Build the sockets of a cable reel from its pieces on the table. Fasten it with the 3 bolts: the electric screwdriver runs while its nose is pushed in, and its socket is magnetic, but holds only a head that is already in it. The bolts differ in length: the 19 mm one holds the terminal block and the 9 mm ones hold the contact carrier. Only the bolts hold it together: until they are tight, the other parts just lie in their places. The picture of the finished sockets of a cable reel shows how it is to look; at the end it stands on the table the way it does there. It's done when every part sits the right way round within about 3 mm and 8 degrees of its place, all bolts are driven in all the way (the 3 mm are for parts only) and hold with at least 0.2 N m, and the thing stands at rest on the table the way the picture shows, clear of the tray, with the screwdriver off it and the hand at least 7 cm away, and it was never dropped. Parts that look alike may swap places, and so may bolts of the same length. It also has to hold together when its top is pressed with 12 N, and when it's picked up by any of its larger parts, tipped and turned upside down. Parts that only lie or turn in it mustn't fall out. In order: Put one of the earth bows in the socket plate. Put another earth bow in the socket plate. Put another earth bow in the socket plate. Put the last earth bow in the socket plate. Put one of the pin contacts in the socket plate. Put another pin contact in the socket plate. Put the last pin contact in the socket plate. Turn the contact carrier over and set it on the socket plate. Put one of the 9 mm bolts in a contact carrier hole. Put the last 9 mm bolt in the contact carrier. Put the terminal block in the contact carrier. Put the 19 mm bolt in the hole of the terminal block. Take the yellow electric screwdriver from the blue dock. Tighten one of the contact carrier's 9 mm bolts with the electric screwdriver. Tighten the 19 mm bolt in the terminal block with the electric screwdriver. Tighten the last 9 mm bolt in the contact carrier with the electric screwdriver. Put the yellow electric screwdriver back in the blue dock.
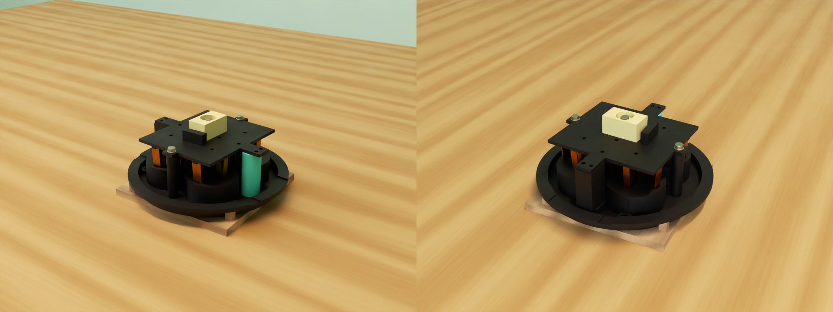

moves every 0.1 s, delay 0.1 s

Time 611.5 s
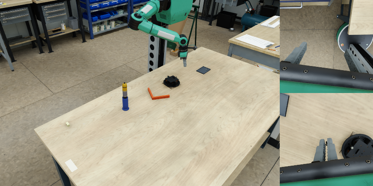C536 R589711633520598494469500405006e491626645 L712641811500600500416500446092e686604899

R472501487504528509500
R473500488505528508500
R473500488506527507500
R473500489507527507500e496495502
R472500489507527506500 Le502501499
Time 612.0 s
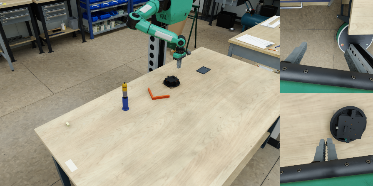C536 R574711626502600498427500432006e487625647 L712641811500600500416500446092e686603899

R473500489507527505500
R473501490508527505500
R473501490509527504500
R472504489509527503500
R472505489509527501500
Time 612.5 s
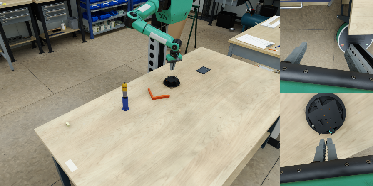C536 R560712621496599514403500476006e483624649 L712641811500600500416500446092e686603899

R472506489509527500500
R472506488508527500500
R474507488509527499500
R476506489508525498500
R479505490507521498500
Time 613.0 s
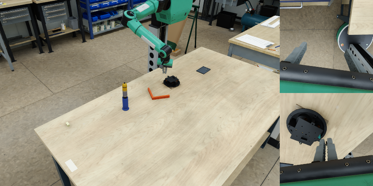C536 R546716614508595530403500526006e478624653 L712641811500600500416500446092e686603899

R483503492505516498500
R488502494503512499500
R494501497501507499500
hold
R499499500500500500500
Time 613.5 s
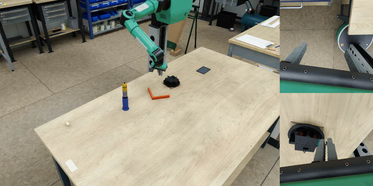C536 R539718611518593533412500547006e475623655 L712641811500600500416500446092e686603899

hold
R500499501
hold
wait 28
R502499500
R506500499
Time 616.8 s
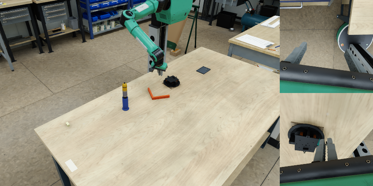C536 R539718611518593533412500547006e475624655 L712641811500600500416500446092e686603899

R512501497
R519502494e515502489
R522503493499500500500 Le501501499
R521503492
R515504495
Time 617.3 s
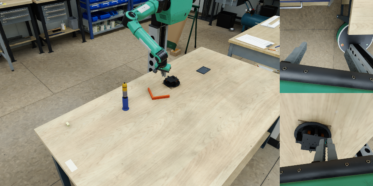C536 R547719608518593533412500547006e481625651 L712641811500600500416500446092e686604899

R510505497499501500500
R507505499
R505507499
R503508500
R501508500
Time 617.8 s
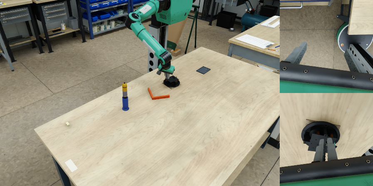C536 R553722606518593532412501548006e486626648 L712641811500600500416500446092e686603899

R499506500
R499504501
R499502501
hold
hold
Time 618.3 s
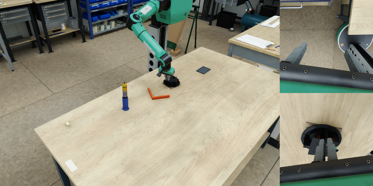C536 R553725606518593532412501548006e487628647 L712641811500600500416500446092e686603899

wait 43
R499499500
R499500500
R499501500501500500500
R499501501
R500501501
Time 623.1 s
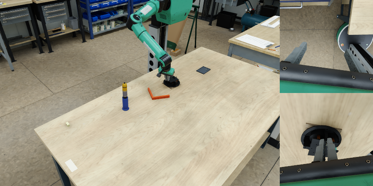C536 R553726605518593533412500547006e488628647 L712641811500600500416500446092e686603899

R500501501
R500501501
R500501501
R500501501
R500501501
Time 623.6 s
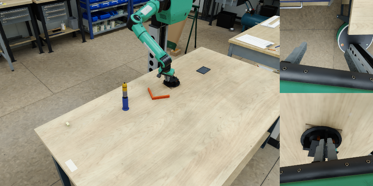C536 R553727606518593533412500547006e488628647 L712641811500600500416500446092e686603899

hold
hold
hold
hold
hold
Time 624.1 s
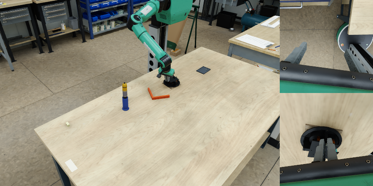C536 R553727606518593533412500547006e488629647 L712641811500600500416500446092e686603899

hold
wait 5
R499499501500500500514
R499499501500500500507
hold
hold
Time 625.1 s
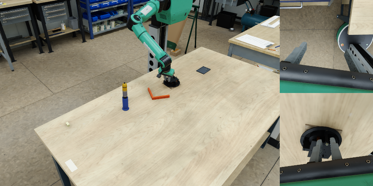C536 R553727606518593533412500547013e488629647 L712641811500600500416500446092e686603899

hold
R500497501
R500494500
R499490499499500500500
R498486498497500501510
R497480495494500504500
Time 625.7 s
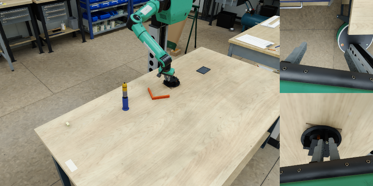C536 R553725605518593532412500548013e488628647 L712641811500600500416500446092e686603899

R495476491490500506513
R492474488487500507500
R492476487487500507504
R494483490491500505500
R496490494495500503500
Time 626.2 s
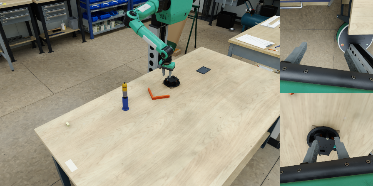C536 R550714600508599515412500548040e482623650 L712641811500600500416500446092e686603899

R498495497
hold
hold
hold
R499499502499500500500
hold
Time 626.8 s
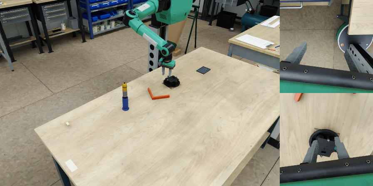C536 R549711598505599510412500548040e481622650 L712641811500600500416500446092e686603899

hold
R500500500
hold
hold
hold
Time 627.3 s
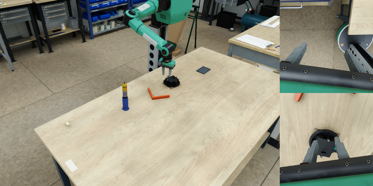C536 R549711598505599510412500548040e481622650 L712641811500600500416500446092e686603899

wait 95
R500496501
R500491501
R499482502
R499470502
R499460501
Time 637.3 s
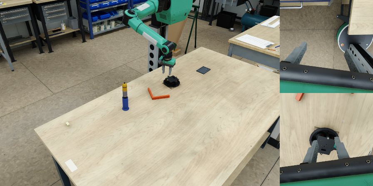C536 R549706599505599510412500548040e480621651 L712641811500600500416500446092e686603899

R499456500
R500455500501499500500
R501455500
R501455499
R501457500
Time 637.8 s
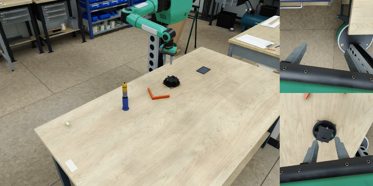C536 R549683598505599510412500547040e476618653 L712641811500600500416500446092e686603899

R501462501
R501473502
R501484501
R500493501
hold
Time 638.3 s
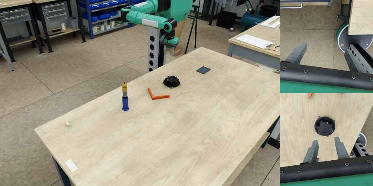C536 R550669598505599510412500547040e476617654 L712641811500600500416500446092e686603899

hold
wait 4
B500499500
B500496500
B500490500
B500484500
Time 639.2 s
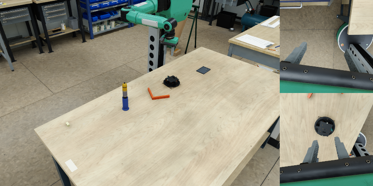C536 R549668598505599510412500547040e476616653 L712641811500600500416499446092e686603899

B500478500
B500472500
B500467500
B500462500
B499457501
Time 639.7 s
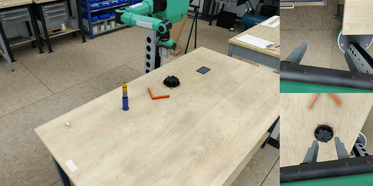C536 R539669588505599510412500547040e467616644 L701641801500600500416500446092e677603890

B499451501
B500447500
B500442500
B499440500
B499436500
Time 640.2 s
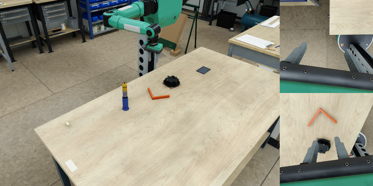C536 R519669569505599510412500547040e448616626 L681641782500600500416500446092e657603872

B500433501
B500429501
R499500499 B500428500
B499426500
B499424501
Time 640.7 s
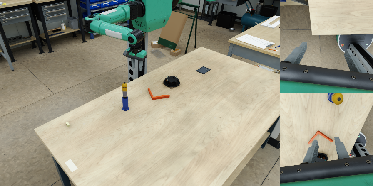C536 R493669544505599510412500547040e422616602 L655641757500600500416500446092e631603848

B500424501
B500423500
B499424500
B499425500
B500426501
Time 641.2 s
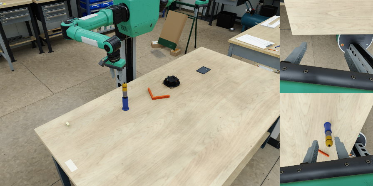C536 R464669516505599510412500547040e393616574 L625641729500600500416500446092e602603820

B500428501
B499430500
B499432500
B500435500
B500439501
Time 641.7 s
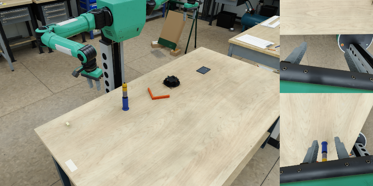C536 R437669490505599510411500547040e365616547 L598641704500600500416500446092e574603794

B500444500
B500447500
B500451500
B499456501
B499462500
